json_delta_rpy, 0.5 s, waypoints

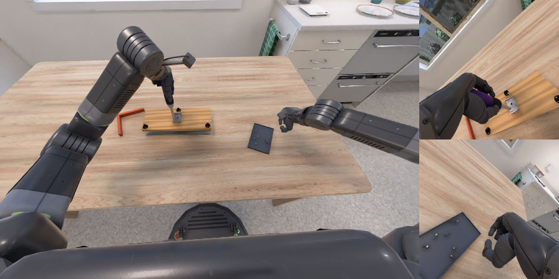R 467 -346 57, 0 1 -100, 99 -11 0, 1, tips 18 35 107, 18 59 107, 6 43 74, -10 40 66, -22 39 59. L 541 119 199, -1 5 -100, -100 -3 1, 20, tips 19 -24 124, 24 -57 124, 5 -61 124, -10 -43 56, -22 -42 51. Base. Head -3 53. Camera 106 -6 556, 53 -3 -85, -6 -100 0

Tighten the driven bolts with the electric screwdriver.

{"right": {"position": {"x": 1.0, "y": 0.0, "z": -0.4}, "rotation": {"roll": 0.0, "pitch": 0.1, "yaw": 0.0}, "thumb": {"thumb_x": 0.0, "thumb_y": 0.1, "thumb_z": 0.0}, "index": {"index_x": 0.0, "index_y": -0.5, "index_z": 0.6}, "middle": {"middle_x": -0.1, "middle_y": 0.0, "middle_z": 0.1}, "ring": {"ring_x": 0.0, "ring_y": 0.2, "ring_z": -0.3}, "little": {"little_x": 0.1, "little_y": -0.1, "little_z": -0.1}}, "left": {"position": {"x": -0.6, "y": 1.1, "z": -3.7}, "rotation": {"roll": -0.2, "pitch": 0.6, "yaw": 0.0}, "grip": 0.05, "thumb": {"thumb_x": -1.0, "thumb_y": -27.6, "thumb_z": -9.5}, "index": {"index_x": -3.0, "index_y": 12.5, "index_z": -5.0}, "middle": {"middle_x": 0.0, "middle_y": 12.5, "middle_z": -6.0}, "ring": {"ring_x": 0.0, "ring_y": 0.1, "ring_z": -0.1}, "little": {"little_x": 0.4, "little_y": 0.2, "little_z": 0.3}}}
